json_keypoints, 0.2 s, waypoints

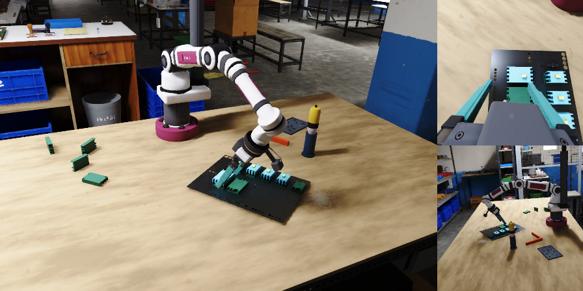R 444 13 54, -43 -25 -87, -51 86 0, 80. Camera 1222 -380 621, -80 37 -47, 41 91 2
{"arm": {"points": [495.9, 43.5, 157.9, 469.7, -30.0, 54.0, 418.8, 56.0, 54.0]}}

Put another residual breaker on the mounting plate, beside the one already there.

{"arm": {"points": [495.4, -60.9, 165.4, 453.2, -126.9, 61.6, 422.4, -31.7, 61.8]}}
